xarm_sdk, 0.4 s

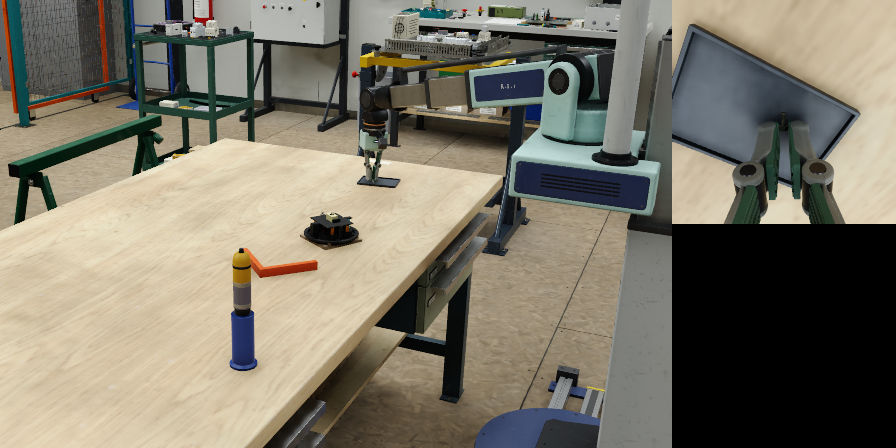R 670 -347 779, 1 1 -100, 77 63 1, 6. Base. Camera -200 1900 1488, 38 -86 -34, -91 -41 2
arm.set_servo_cartesian([669.6, -347.0, 779.0, 179.2, -0.4, 129.4])
arm.set_gripper_position(54)
base.move(0.0, 0.0, 0.0)

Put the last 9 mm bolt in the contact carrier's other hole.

arm.set_servo_cartesian([668.0, -339.4, 801.0, 179.2, 0.7, 128.9])
arm.set_gripper_position(0)
